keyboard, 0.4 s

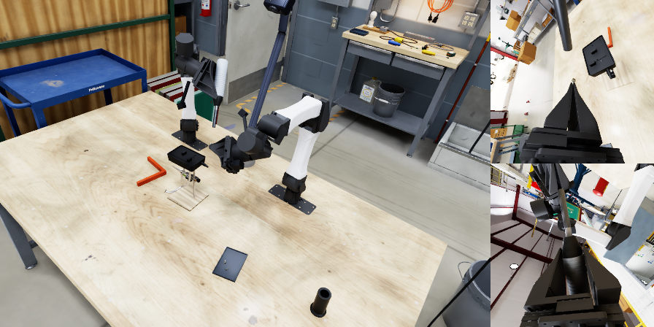R -49 490 998, 80 15 -58, 40 59 70, 36. L -51 609 893, -85 46 25, 52 76 38, 1. Camera 921, 5 60 80, 100 -9 0

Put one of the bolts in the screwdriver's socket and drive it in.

R> x10 L> d7 r23 w19 i4 q1 j2 x1
